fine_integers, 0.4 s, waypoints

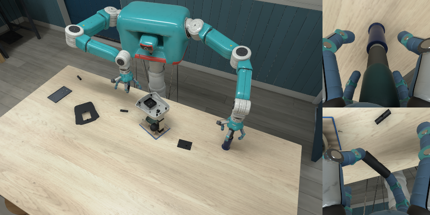R 364 -60 195, 0 1 -100, -96 -27 -1, 47, tips 0 -30 122, 76 0 122, 0 30 122, -75 0 122. L 485 580 138, -1 0 -100, -34 -94 0, 83, tips 0 48 123, 49 0 123, 0 -48 123, -49 0 123. Base. Camera 1230 432 1079, -64 -21 -74, -29 96 -1
36423,-5986,19532,-24984,18924,9,4712,0,-3018,12249,7566,0,12160,0,3034,12249,-7543,0,12179,48518,58022,13819,-30927,5441,116,8328,0,4839,12295,4851,0,12303,0,-4830,12304,-4864,0,12318,0,0,0

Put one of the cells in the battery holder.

41767,4354,24317,-28861,12330,-97,3212,0,-2258,12019,7649,0,12148,0,1969,11941,-7567,0,12164,48421,58007,13530,-30964,5466,276,8366,0,4909,12289,4835,0,12269,0,-4899,12290,-4900,0,12318,1,-1,1
